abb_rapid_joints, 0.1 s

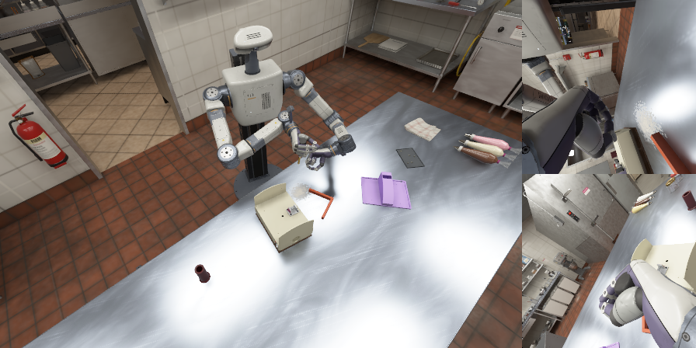R joints 70 6 -81 114 -8 -102 170, 547 113 308, 74 66 -12, 65 -75 -13, 0, tips 15 31 122, 20 38 121, 4 34 118, -10 38 74, -22 37 73. L joints 24 37 -19 100 105 -88 -137, 481 136 97, 44 -71 -55, 86 52 2, 0, tips 17 -39 106, 19 -52 108, 7 -43 71, -10 -40 63, -22 -40 56. Torso joints 630. Base. Camera 1245 -323 1075, -64 17 -75, 32 94 -7
T_ROB_R: MoveAbsJ [70.3,6.3,-80.7,114.2,-8.0,-102.0,169.7], vmax, fine, tool0;
T_ROB_R: g_MoveTo 0.0;
T_ROB_R: Set_thumb [14.9,30.6,122.5];
T_ROB_R: Set_index [20.4,38.2,120.7];
T_ROB_R: Set_middle [4.4,33.7,117.9];
T_ROB_R: Set_ring [-10.0,38.3,74.5];
T_ROB_R: Set_little [-21.8,37.3,73.0];
T_ROB_L: MoveAbsJ [24.0,37.2,-18.9,99.9,105.0,-88.4,-137.2], vmax, fine, tool0;
T_ROB_L: g_MoveTo 0.0;
T_ROB_L: Set_thumb [17.3,-38.8,106.3];
T_ROB_L: Set_index [19.1,-51.6,107.8];
T_ROB_L: Set_middle [6.6,-43.5,70.5];
T_ROB_L: Set_ring [-9.7,-40.2,62.5];
T_ROB_L: Set_little [-21.6,-39.6,56.3];
Set_torso [630.0];
Set_base [0.0,0.0,0.0];

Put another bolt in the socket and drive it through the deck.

T_ROB_R: MoveAbsJ [60.5,2.6,-77.0,110.1,-23.0,-100.8,172.7], vmax, fine, tool0;
T_ROB_R: Set_thumb [17.2,46.6,117.5];
T_ROB_R: Set_index [15.7,26.0,112.3];
T_ROB_R: Set_middle [4.4,33.0,117.5];
T_ROB_R: Set_ring [-10.1,39.9,65.7];
T_ROB_R: Set_little [-21.5,39.5,59.3];
T_ROB_L: MoveAbsJ [24.0,37.3,-18.8,100.1,105.0,-88.4,-137.2], vmax, fine, tool0;
T_ROB_L: Set_thumb [17.4,-39.4,105.3];
T_ROB_L: Set_index [19.1,-49.9,106.7];
T_ROB_L: Set_middle [6.5,-43.5,70.4];
T_ROB_L: Set_ring [-9.7,-40.3,62.4];
T_ROB_L: Set_little [-21.3,-39.6,56.7];
